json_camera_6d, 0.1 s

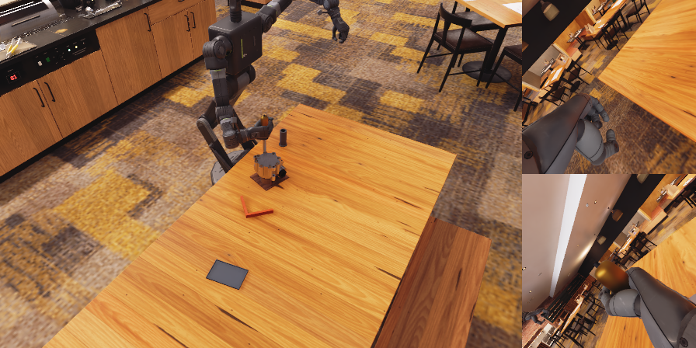R 49 -262 1896, 55 -62 56, 83 30 -47, 0, tips 35 64 102, 20 38 68, 5 37 68, -9 33 63, -21 32 59. L 451 -766 2283, 2 74 67, -59 -53 60, 7, tips 18 -31 106, 18 -63 108, 6 -44 74, -10 -40 66, -21 -39 60. Base. Camera 1383, -2 -74 -67
{"right": {"position": [0.049, -0.262, 1.896], "rotation": [-0.122, -0.723, -0.680, 0.828, 0.303, -0.471], "gripper": 0.000, "thumb": [0.035, 0.064, 0.102], "index": [0.020, 0.038, 0.068], "middle": [0.005, 0.037, 0.068], "ring": [-0.009, 0.033, 0.063], "little": [-0.021, 0.032, 0.059]}, "left": {"position": [0.451, -0.766, 2.283], "rotation": [-0.804, 0.412, -0.429, -0.594, -0.534, 0.601], "gripper": 0.007, "thumb": [0.018, -0.031, 0.106], "index": [0.018, -0.063, 0.108], "middle": [0.006, -0.044, 0.074], "ring": [-0.010, -0.040, 0.066], "little": [-0.021, -0.039, 0.060]}, "base": [0.000, 0.000, 0.000]}

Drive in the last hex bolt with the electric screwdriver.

{"right": {"position": [0.051, -0.261, 1.898], "rotation": [-0.134, -0.708, -0.694, 0.829, 0.304, -0.470], "gripper": 0.000, "thumb": [0.034, 0.066, 0.101], "index": [0.021, 0.044, 0.056], "middle": [0.005, 0.045, 0.057], "ring": [-0.011, 0.044, 0.054], "little": [-0.022, 0.041, 0.047]}, "left": {"position": [0.452, -0.765, 2.283], "rotation": [-0.804, 0.413, -0.428, -0.594, -0.536, 0.600], "gripper": 0.007, "thumb": [0.018, -0.031, 0.106], "index": [0.018, -0.062, 0.108], "middle": [0.006, -0.044, 0.074], "ring": [-0.010, -0.040, 0.066], "little": [-0.021, -0.039, 0.059]}, "base": [0.000, 0.000, 0.000]}
